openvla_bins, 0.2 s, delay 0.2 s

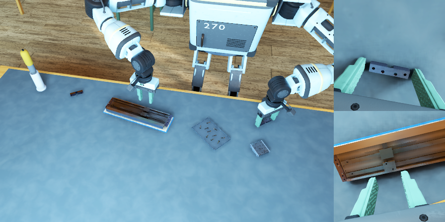R -92 -54 1245, 0 66 75, -93 -28 24, 39. L 440 43 1267, 1 65 76, -90 34 -28, 77. Base. Camera 1013, -1 -65 -76

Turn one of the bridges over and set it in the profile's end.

128 128 128 128 128 128 91 128 128 128 128 128 128 118 128 128 128
